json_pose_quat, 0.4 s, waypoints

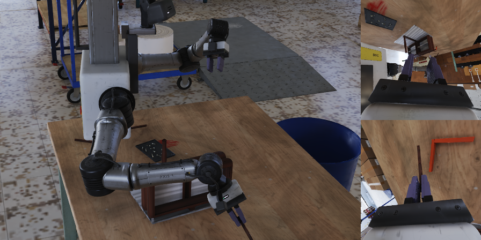R 373 -749 188, 49 -30 -82, -87 -8 -49, 7. L 437 70 313, -13 -65 -75, 84 -48 26, 32. Base. Camera 35 -2001 1174, 11 88 -46, 99 -12 2
{"right": {"position": [0.373, -0.749, 0.188], "rotation": [0.071, -0.676, 0.674, -0.291], "gripper": 0.007}, "left": {"position": [0.437, 0.070, 0.313], "rotation": [0.273, 0.831, 0.431, -0.223], "gripper": 0.032}, "base": [0.000, 0.000, 0.000]}

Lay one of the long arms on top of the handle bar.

{"right": {"position": [0.439, -0.628, 0.228], "rotation": [0.089, -0.789, 0.532, -0.295], "gripper": 0.000}, "left": {"position": [0.438, 0.069, 0.319], "rotation": [0.282, 0.842, 0.412, -0.203]}}
